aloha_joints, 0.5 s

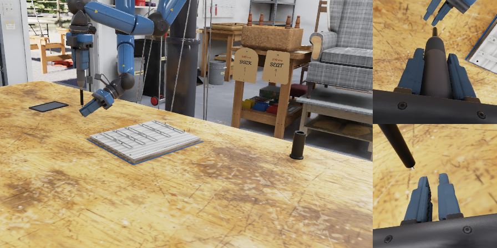R joints -44 6 52 -73 -54 -71, 496 -55 805, 81 -29 -51, -34 -94 0, 14. L joints -30 25 82 0 -107 34, 516 -40 1001, 0 -1 -100, -7 100 -1, 31. Torso joints 810. Base. Camera 1426 1058 1244, -79 -52 -32, -56 83 5
[-0.527, 0.444, 1.438, 0.007, -1.872, 0.598, 0.33, -0.768, 0.108, 0.908, -1.281, -0.942, -1.235, 0.15, 0.810, 0.000, 0.000, 0.000]

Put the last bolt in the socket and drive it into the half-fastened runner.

[-0.324, 0.397, 1.462, 0.005, -1.854, 0.286, 0.00, -0.766, 0.115, 0.887, -1.292, -0.936, -1.218, 0.15, 0.810, 0.000, 0.000, 0.000]
